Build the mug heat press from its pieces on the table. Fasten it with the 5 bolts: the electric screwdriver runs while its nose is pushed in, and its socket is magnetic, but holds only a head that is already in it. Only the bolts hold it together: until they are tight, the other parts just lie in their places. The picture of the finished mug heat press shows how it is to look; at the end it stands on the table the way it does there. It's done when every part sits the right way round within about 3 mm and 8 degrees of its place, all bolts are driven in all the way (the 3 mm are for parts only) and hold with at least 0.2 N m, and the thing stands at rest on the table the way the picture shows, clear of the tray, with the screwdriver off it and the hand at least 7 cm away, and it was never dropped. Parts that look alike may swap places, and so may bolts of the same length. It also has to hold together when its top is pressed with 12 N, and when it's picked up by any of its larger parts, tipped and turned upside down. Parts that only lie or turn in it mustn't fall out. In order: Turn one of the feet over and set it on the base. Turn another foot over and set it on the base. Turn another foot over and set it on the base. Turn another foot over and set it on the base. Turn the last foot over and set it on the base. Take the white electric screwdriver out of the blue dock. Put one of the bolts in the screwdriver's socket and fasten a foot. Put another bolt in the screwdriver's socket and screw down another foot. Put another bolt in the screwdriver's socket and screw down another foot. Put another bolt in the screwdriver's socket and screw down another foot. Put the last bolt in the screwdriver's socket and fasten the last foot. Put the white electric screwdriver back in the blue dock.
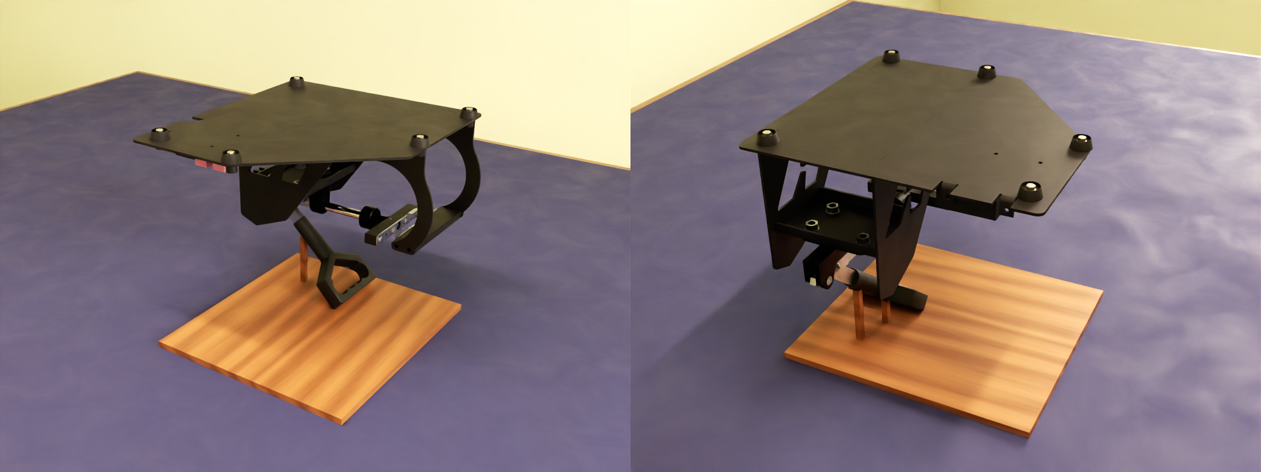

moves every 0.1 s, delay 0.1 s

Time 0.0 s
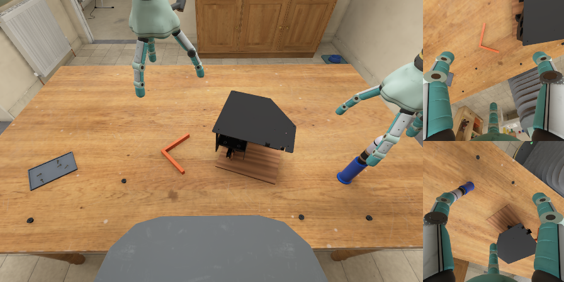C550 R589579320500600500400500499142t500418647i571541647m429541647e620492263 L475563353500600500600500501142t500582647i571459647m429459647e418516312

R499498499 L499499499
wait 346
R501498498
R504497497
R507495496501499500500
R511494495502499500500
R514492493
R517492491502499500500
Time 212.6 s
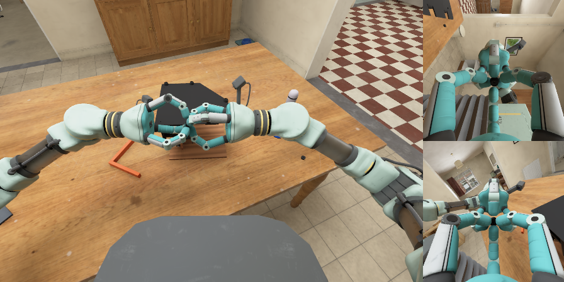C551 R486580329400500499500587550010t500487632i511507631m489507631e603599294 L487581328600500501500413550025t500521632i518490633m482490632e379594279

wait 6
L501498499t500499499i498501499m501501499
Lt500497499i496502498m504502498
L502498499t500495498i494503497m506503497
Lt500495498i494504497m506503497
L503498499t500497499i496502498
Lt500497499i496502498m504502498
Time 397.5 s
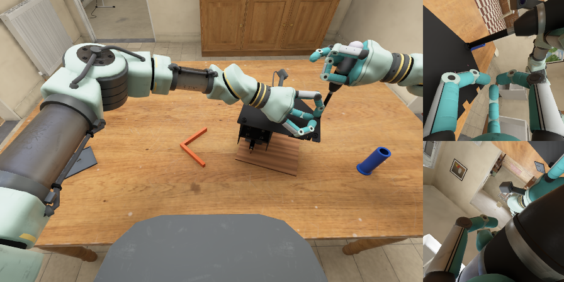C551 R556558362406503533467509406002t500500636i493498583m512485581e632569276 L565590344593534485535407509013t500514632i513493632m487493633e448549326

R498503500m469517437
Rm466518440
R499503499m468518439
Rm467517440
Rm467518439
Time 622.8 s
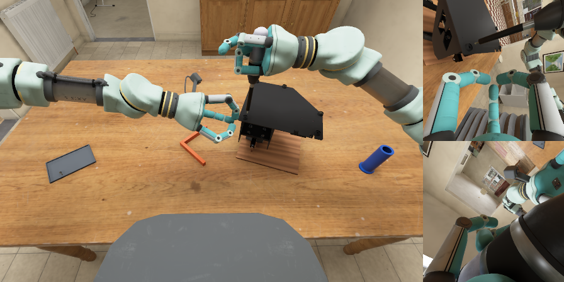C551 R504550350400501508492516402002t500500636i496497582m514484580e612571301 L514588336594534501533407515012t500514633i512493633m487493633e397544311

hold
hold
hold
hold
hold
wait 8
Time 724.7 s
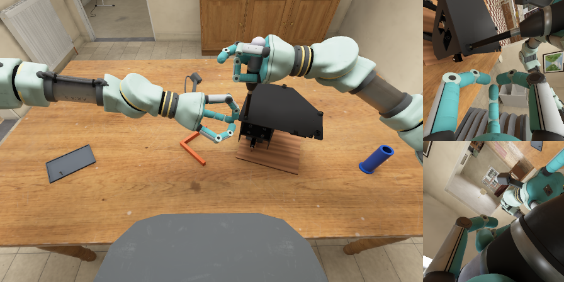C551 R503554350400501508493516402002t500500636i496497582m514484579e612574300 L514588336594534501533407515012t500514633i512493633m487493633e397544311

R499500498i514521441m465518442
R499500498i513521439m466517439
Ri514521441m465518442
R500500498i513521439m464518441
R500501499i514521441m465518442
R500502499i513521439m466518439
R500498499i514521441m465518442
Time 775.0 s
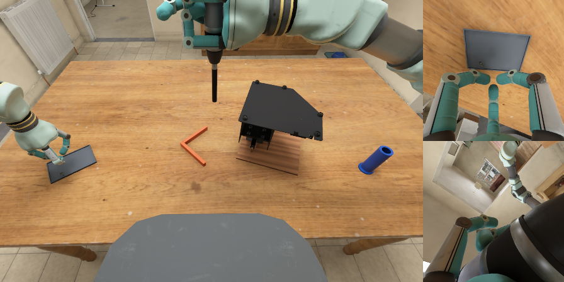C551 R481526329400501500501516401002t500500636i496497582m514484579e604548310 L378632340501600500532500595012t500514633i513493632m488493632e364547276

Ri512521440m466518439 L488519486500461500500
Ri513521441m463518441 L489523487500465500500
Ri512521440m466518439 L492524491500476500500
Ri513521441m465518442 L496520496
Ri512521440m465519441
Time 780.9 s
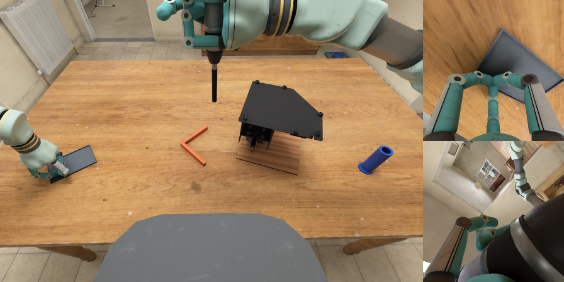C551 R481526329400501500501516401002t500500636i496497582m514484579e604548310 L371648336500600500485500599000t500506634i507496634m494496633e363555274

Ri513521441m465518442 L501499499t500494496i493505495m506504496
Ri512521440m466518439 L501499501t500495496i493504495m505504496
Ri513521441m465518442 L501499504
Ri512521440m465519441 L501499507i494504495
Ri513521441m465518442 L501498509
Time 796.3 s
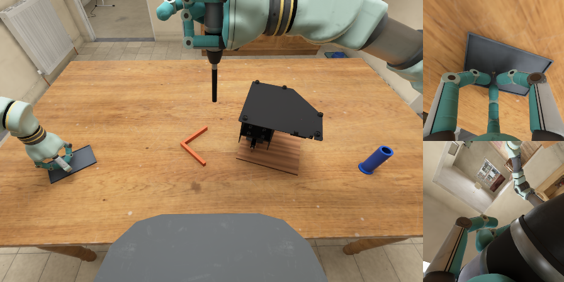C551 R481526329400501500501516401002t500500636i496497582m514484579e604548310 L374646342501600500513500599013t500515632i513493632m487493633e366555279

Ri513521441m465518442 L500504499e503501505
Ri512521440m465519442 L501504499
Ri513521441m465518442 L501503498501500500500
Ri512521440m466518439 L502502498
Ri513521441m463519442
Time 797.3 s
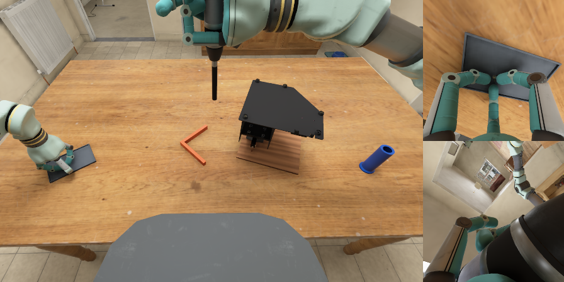C551 R481525329400501500501516401002t500500636i496497582m514484579e604547310 L374649341500600500514500599013t500515632i513493632m487493633e366555279

Ri513521441m465518442
Ri512521440m465519441 L501501499
Ri513521441m465518442
Ri512521440m466518439 L501498499
Ri513521441m463518441
Ri512521440m466518439 Lt500500501
Ri513521441m465518442 Li500499501
Ri512521440m465519442 Lm500499501
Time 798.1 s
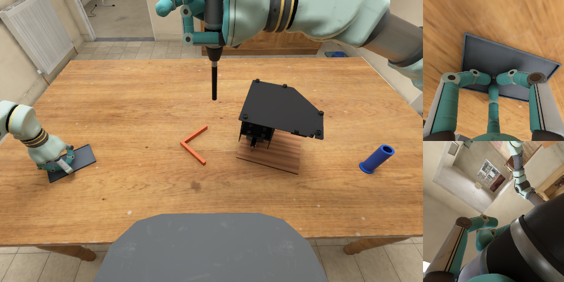C551 R481525329400501500501516401002t500500636i496497582m514484579e604547310 L374649342500600500514500599013t500514633i513493632m487493632e366555280

Ri513521441m465518442
Ri512521440m466518439
Ri513521441m463519442 Li500501500
Ri512521440m466518439 Lm499500500
Ri513521441m465518442
Ri512521440m464518441 L501499499t500499499i499501499m501501499
Ri513521441m465518442 L501501499t500499500i499500500m501501500
Ri512521440m466518439 L502502499
Ri513521441m465518442 Lt500498499i497501498m503502498
Ri512521440m465519441 Lt500496498i494503497m505503497
Ri513521441m465518442 Lt500495497i493504496m506504496
Ri512521440m466518439
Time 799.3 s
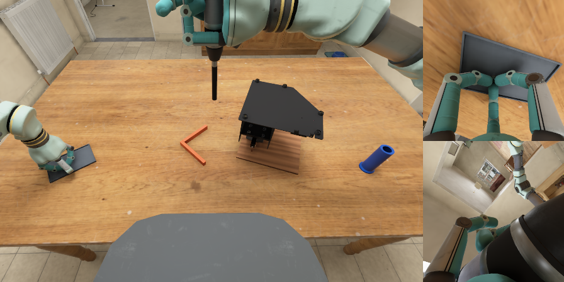C551 R481525329400501500500516401002t500500636i496497582m514484579e604547310 L374649342500600500514500599004t500510631i508495630m491495630e366555280

Ri513521441m463518441 Lt500498500i497502499m503502499
Ri512521440m466518439 Lt500500501i499500500m501501500
Ri513521441m465518442
Ri512521440m465519442 Lt500499500i498501499m502501500
Ri513521441m465518442 L500501500
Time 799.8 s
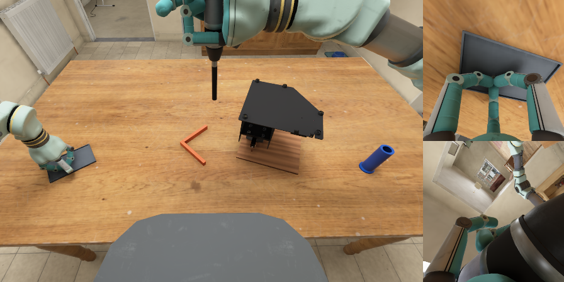C551 R481525329400501500500516401002t500500636i496497582m514484579e604547310 L374649342501600500514500599001t500509630i507496630m492496630e366555280

Ri512521440m466518439
Ri513521441m463519442
Ri512521440m466518439 L500501499
Ri513521441m465518442
Ri512521440m464518441
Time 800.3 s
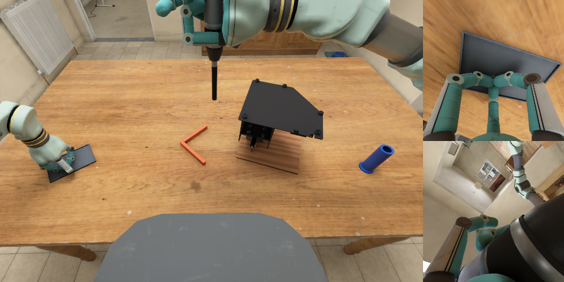C551 R481525329400501500500516401002t500500636i496497582m514484579e604547310 L374649342501600500514500599001t500509630i507496631m493496630e366556280

Ri513521441m465518442 L499500499
Ri512521440m466518439 Li497502498
Ri513521441m465518442 L499499499
Ri512521440m465519441 L499498499m502501499
Ri513521441m465518442
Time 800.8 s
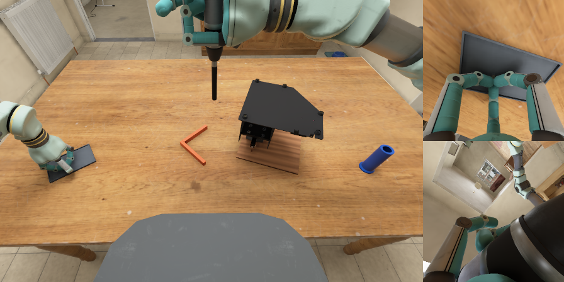C551 R481525329400501500501516401002t500500636i496497582m514484579e604547310 L374649342501600500514500599001t500509631i507496631m493496630e366556280

Ri512521440m466518439 L500497499t500499500
Ri513521441m463518441
Ri512521440m466518439
Ri513521441m465518442 L501496499
Ri512521440m465519442
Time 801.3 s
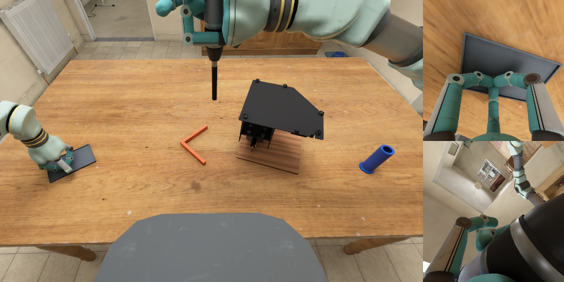C551 R481525329400501500501516401002t500500636i496497582m514484579e604547310 L374649341500600500514500599000t500509631i507496631m493496630e366555280

Ri513521441m465518442
Ri512521440m466518439
Ri513521441m463519442
Ri512521440m466518439
Ri513521441m465518442
Ri512521440m464518441
Ri513521441m465518442
Ri512521440m466518439
Ri513521441m465518442
Ri512521440m465519441
Ri513521441m465518442
Ri512521440m466518439
Ri513521441m463518441
Ri512521440m466518439
Ri513521441m465518442
Ri512521440m465519442 L501497499
Ri513521441m465518442 L501495499
Ri512521440m466518439 L501491499
Ri513521441m463519442 L503487499500501500500
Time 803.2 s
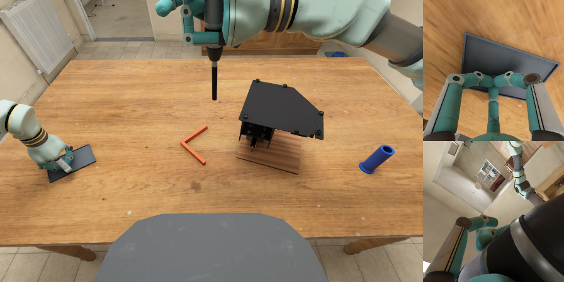C551 R481525329400501500501516401002t500500636i496497582m514484579e604547310 L374648342500600500514500599000t500509631i507496631m493496630e366555279

Ri512521440m466518439 L508482500501503501500
Ri513521441m465518442 L514477500502506502500
Ri512521440m464518441 L523471498503510504500
Ri513521441m465518442 L531468496504514505500
Ri512521440m466518439 L541466494506519507500i496502497
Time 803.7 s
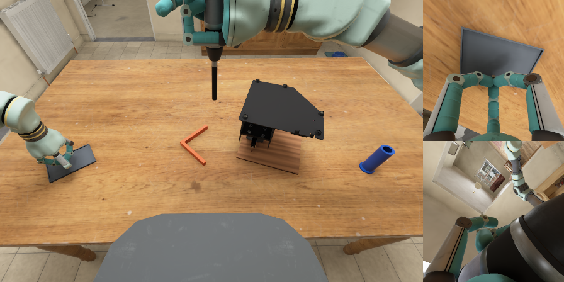C551 R481525329400501500501516401002t500500636i496497582m514484579e604547310 L379640342498600502522498598000t500509631i507496631m493496630e365551278

Ri513521441m465518442 L549466494509524507500
Ri512521440m465519441 L555463494510530507500
Ri513521441m465518442 L558462495510534506500
Ri512521440m466518439 L561462495507538504500e507479510
Ri513521441m463518441 L562463495504541502500
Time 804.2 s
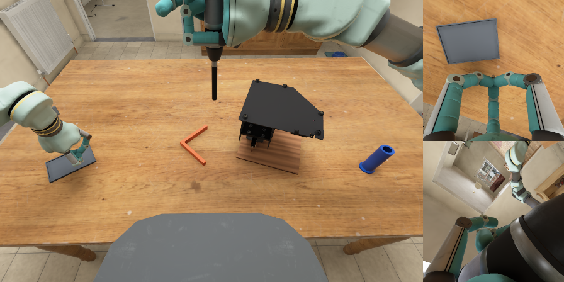C551 R481525329400501500501516401002t500500636i496497582m514484579e604547310 L398626340492598517557490582000t500508631i506496631m493496630e364545276

Ri512521440m466518439 L562464494501543500500
Ri513521441m465518442 L561464494500544499500
Ri512521440m465519442 L560464493500545496500
Ri513521441m465518442 L558463493501545491500
Ri512521440m466518439 L555464493502543482500
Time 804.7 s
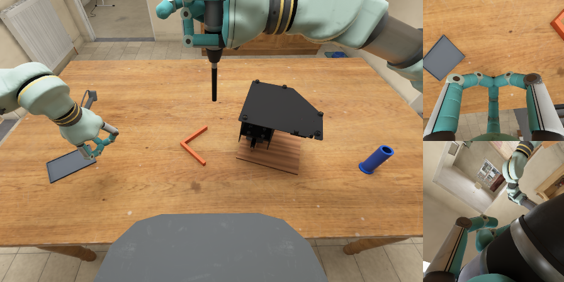C551 R481526329400501500501516401002t500500636i496497582m514484579e604547310 L423613338505598521593488533000t500508631i506496631m493496630e368537281

Ri513521441m463519442 L551466494503541474500
Ri512521440m466518439 L548467495505539469500
Ri513521441m465518442 L546468496508537466500
Ri512521440m464518441 L546469497512534464500
Ri513521441m465518442 L546469498516532463500
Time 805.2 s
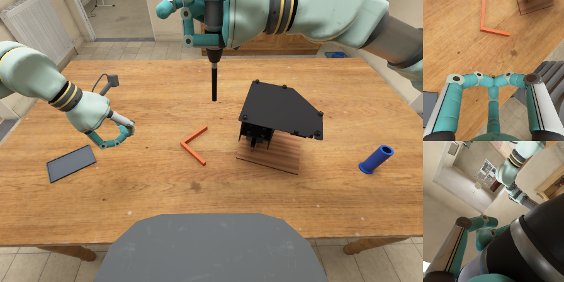C551 R481526329400501500501516401002t500500636i496497582m514484579e604547310 L445599336549586511586454477000t500508631i506496631m493496630e367539280

Ri512521440m466518439 L547470498519529462500t500499501
Ri513521441m465518442 L549470499523526462500
R502498499i512521440m465519441 L552470498525522462500
Ri513521441m465518442 L555471498527518463500i496503497m503502499e511544516
R501500499i512521440m466518439 L556474497526514466500t500499500
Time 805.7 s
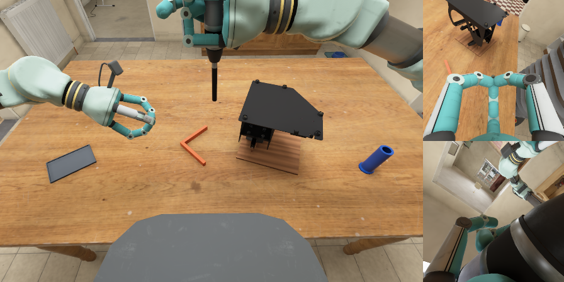C551 R481525329400501500501516401002t500500636i496497582m514484579e604547310 L467586335588548503537434434000t500508631i506496631m493496630e367552281

R499503498i513521441m463518441 L556479497524509470500
R497504498i512521440m466518439 L553483497519505476500
R496505498i513521441m465518442 L549488498514503482500
R496506499i512521440m465519442 L542493499
R496506499i513521441m465518442 L535497500504500495500
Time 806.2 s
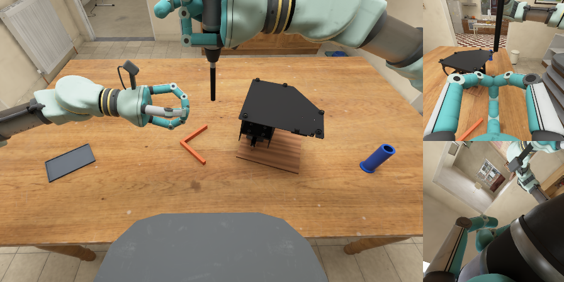C551 R480524329400501498502516401002t500500636i496497582m514484579e604545312 L489574334599513502508449415000t500508632i506496631m493496631e375566287

R496505499i512521440m466518439 L525499500
R496504498i513521441m463519442 L517501499
Ri512521440m466518439 L510500498
R498501498i513521441m465518442 L506500497
Ri512521440m464518441 L503499498
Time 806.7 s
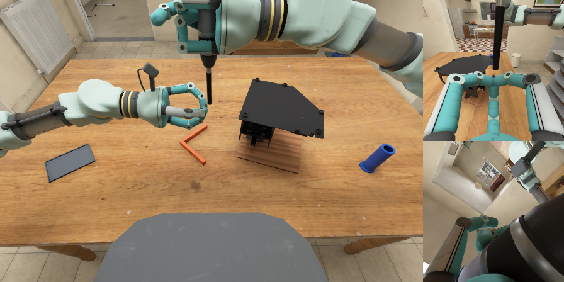C551 R479526329400501498502516401002t500500636i496497582m514484579e603546313 L498574334599510502507450414000t500508632i506496631m493496631e381569293

Ri513521441m465518442
Ri512521440m466518439
Ri513521441m465518442
Ri512521440m465519441
Ri513521441m465518442
Ri512521440m466518439
Ri513521441m463518441
Ri512521440m466518439
Ri513521441m465518442
Ri512521440m465519442
Ri513521441m465518442
Ri512521440m466518439
Ri513521441m463519442
Ri512521440m466518439
Ri513521441m465518442
Ri512521440m464518441 Li495502497
Ri513521441m465518442
Ri512521440m466518439 Lt500498499
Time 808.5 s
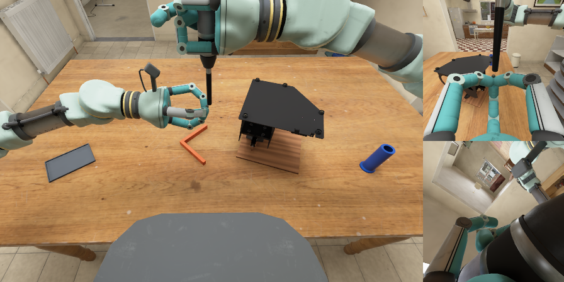C551 R479527329400501498502516401002t500500636i496497582m514484579e603546313 L498575334599510502507450414000t500508632i506496631m493496631e381569293

Ri513521441m465518442
Ri512521440m465519441
Ri513521441m465518442
Ri512521440m466518439
Ri513521441m463518441
Ri512521440m466518439
Ri513521441m465518442
Ri512521440m465519442
Ri513521441m465518442
Ri512521440m466518439
Ri513521441m463519442
Ri512521440m466518439
Ri513521441m465518442
Ri512521440m464518441
Ri513521441m465518442
R499499498i512521440m466518439
R498500499i513521441m465518442
R497501500i512521440m465519441
R497501500i513521441m465518442
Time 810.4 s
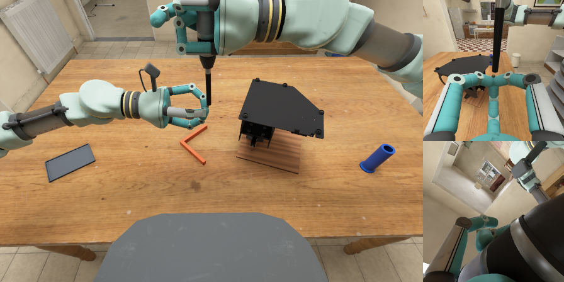C551 R478527329400501498502516401002t500500636i496497582m514484579e602546313 L498575334599510502507450414000t500508632i506496631m493496631e381569294

R497501500i512521440m466518439
Ri513521441m463518441
Ri512521440m466518439
Ri513521441m465518442
Ri512521440m465519442
Ri513521441m465518442
Ri512521440m466518439
Ri513521441m463519442
Ri512521440m466518439
Ri513521441m465518442
Ri512521440m464518441
Ri513521441m465518442
Ri512521440m466518439
Ri513521441m465518442
Ri512521440m465519441
Ri513521441m465518442
Ri512521440m466518439
Ri513521441m463518441
Ri512521440m466518439
Ri513521441m465518442
Ri512521440m465519442
Ri513521441m465518442
Ri512521440m466518439
Ri513521441m463519442
Ri512521440m466518439
Ri513521441m465518442
Ri512521440m464518441
Ri513521441m465518442
Ri512521440m466518439
R501499498i513521441m465518442
Ri512521440m465519441
R501500498i513521441m465518442
R501501498i512521440m466518439
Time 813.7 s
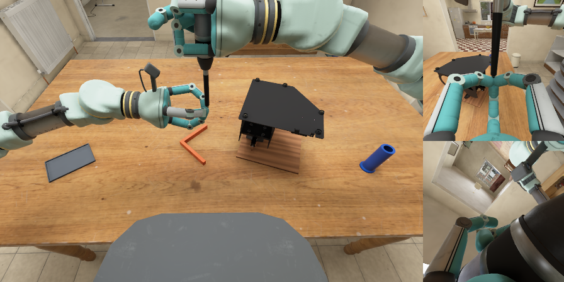C551 R477528330400501498502516401002t500500636i496497582m514484579e602547314 L498575334599510502507450414000t500508632i506496631m493496631e381569293

R500501499i513521441m463518441
R500501499i512521440m466518439
R499501499i513521441m465518442
R499502498i512521440m465519442
R498503499i513521441m465518442 Li496503496
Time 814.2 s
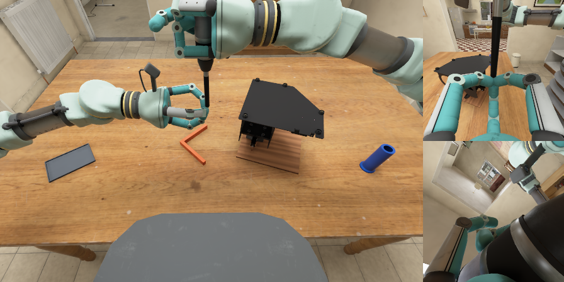C551 R477529330400501498502516401002t500500636i496497582m514484579e602548314 L498575334599510502507450414000t500508632i506496631m493496631e381569293

R498503498i512521440m466518439 Lm504502498
R498503498i514521441m463519442
Ri512521440m466518439 Lt500497499i495504496
R499502498i514521441m465518442 Lt500497498i495504494m505503497
Ri512521440m464518441 Li494505494m506503497
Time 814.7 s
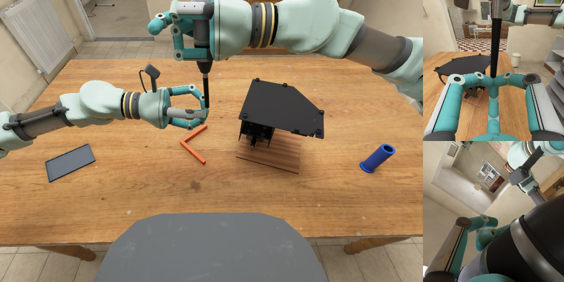C551 R477530330400502498502517401002t500500636i496497582m514484579e601547314 L498575334599510502507450414000t500508632i505495632m492496631e381570293

R499502498i514521441m465518442 Lt500496497
R499502498i512521440m466518439 Li494506493
R499503498i514521441m463519442
R499503497i512521440m466518439
Ri514521441m465518442
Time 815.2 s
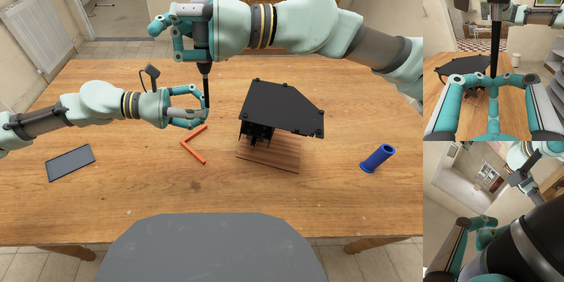C551 R476531330400503498502517401002t500500636i496497582m514484579e601547314 L498575334599510502507450414000t500507632i505495632m492495631e381570293

R499502497i512521440m464518441
R499502497i514521441m465518442 Li495504496m507504496
Ri512521440m466518439
Ri513521441m463519442
R500500498i512521440m466518439
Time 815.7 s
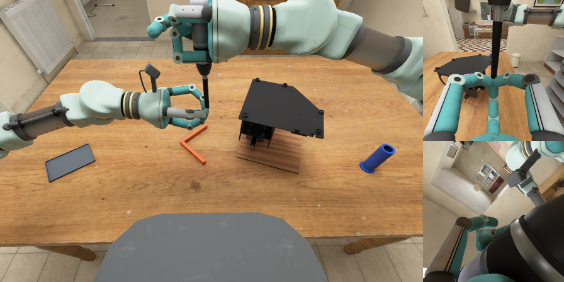C551 R476531330400503498502517401002t500500636i496497582m514484579e601546314 L498575334599510502507450414000t500507632i505495632m492495632e381570293

R501497498i514521441m465518442
R502494498i512521440m464518441
R503492498i514521441m465518442
R503491498i512521440m466518439 Lt500497497i496504496m506504496
R503490498i514521441m465518442
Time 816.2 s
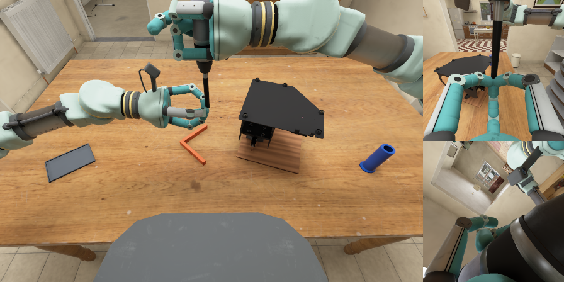C551 R477530330400502498502516401002t500500636i496497582m514484579e601546314 L498574334599510502507450414000t500507632i506496632m493496632e381570293

R502488498i512521440m465519441 Lt500498499i497502498m504502498
R501486498i513521441m465518442 Lt500498498
R500487498i512521440m466518439
Ri513521441m463518441 Lt500497498i496502497m504502498
Ri512521440m466518439 Lt500496498i496502497m505502497
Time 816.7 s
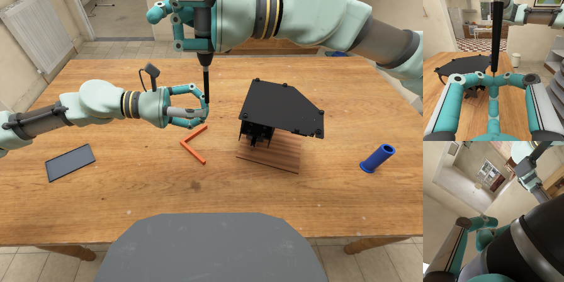C551 R477525330400501498502516401002t500500636i496497582m514484579e601545314 L498574334599510502507450414000t500508632i506497632m493497632e381569293

Ri513521441m465518442 Li495503496
Ri512521440m465519442 Lt500496497i494503496m506503496
Ri513521441m465518442 Lt500495497m507504496
Ri512521440m466518439
Ri513521441m463519442 Li494503495
Ri512521440m466518439 Li493503495
Ri513521441m465518442
Ri512521440m464518441
Ri513521441m465518442
Ri512521440m466518439
Ri513521441m465518442
Ri512521440m465519441
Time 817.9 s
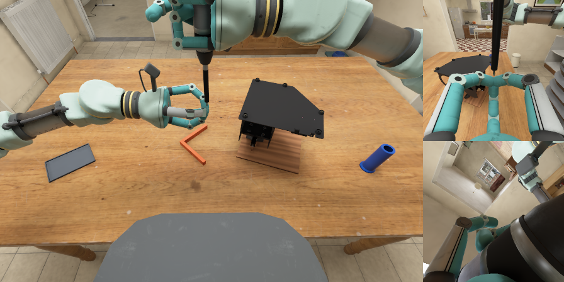C551 R477525330400501498502516401002t500500636i496497582m514484579e601545314 L498575334599510502507450414000t500506632i506497632m494497632e381569293

Ri513521441m465518442
Ri512521440m466518439
Ri513521441m463518441
Ri512521440m466518439
Ri513521441m465518442
Ri512521440m465519442
Ri513521441m465518442
Ri512521440m466518439
Ri513521441m463519442
Ri512521440m466518439
Ri513521441m465518442
Ri512521440m464518441
Ri513521441m465518442
Ri512521440m466518439
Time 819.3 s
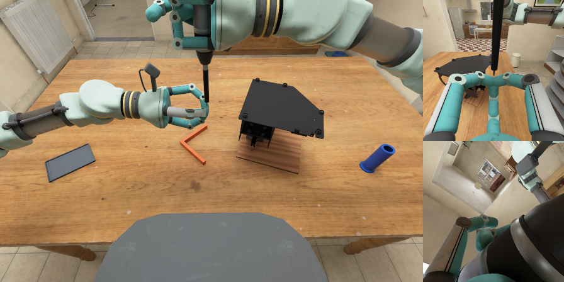C551 R477525330400501498502516401002t500500636i496497582m514484579e601545314 L498575334599510502507450414000t500506632i506497632m494497632e381569293

Ri513521441m465518442
Ri512521440m465519441
Ri513521441m465518442
Ri512521440m466518439
Ri513521441m463518441
Ri512521440m466518439
Ri513521441m465518442
Ri512521440m465519442
Ri513521441m465518442
Ri512521440m466518439
Ri513521441m463519442
Ri512521440m466518439
Ri513521441m465518442
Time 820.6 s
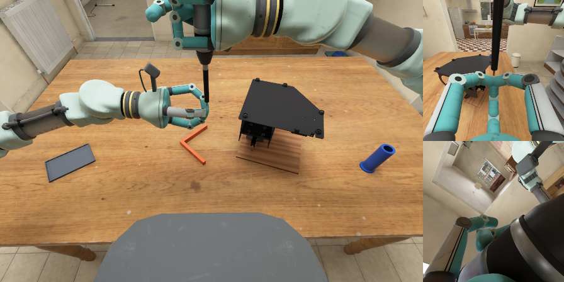C551 R477525330400501498502516401002t500500636i496497582m514484579e601545314 L498575334599510502507450414000t500506632i506497632m494497632e381569293

Ri512521440m464518441
Ri513521441m465518442
Ri512521440m466518439
Ri513521441m465518442
Ri512521440m465519441
Ri513521441m465518442
Ri512521440m466518439
Ri513521441m463518441
Ri512521440m466518439
Ri513521441m465518442
Ri512521440m465519442
Ri513521441m465518442
Ri512521440m466518439
Ri513521441m463519442
Ri512521440m466518439
Ri513521441m465518442
Ri512521440m464518441
